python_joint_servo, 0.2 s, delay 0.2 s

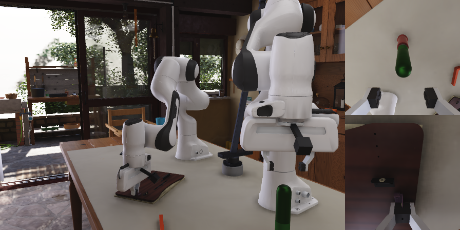R joints 55 42 -12 105 13 34 85, 526 72 31, 1 -1 -100, 77 64 0, 0. L joints -56 -15 10 142 4 53 11, 367 681 285, 1 0 -100, 87 -50 1, 58. Camera 863 1145 487, -42 -90 -14, -90 43 -1
right.servo_j([0.957, 0.738, -0.211, 1.840, 0.235, 0.597, 1.483])
right.gripper.move(0.000)
left.servo_j([-0.985, -0.255, 0.172, 2.476, 0.062, 0.917, 0.190])
left.gripper.move(0.058)

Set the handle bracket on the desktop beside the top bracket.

right.servo_j([0.955, 0.740, -0.209, 1.839, 0.237, 0.595, 1.481])
right.gripper.move(0.023)
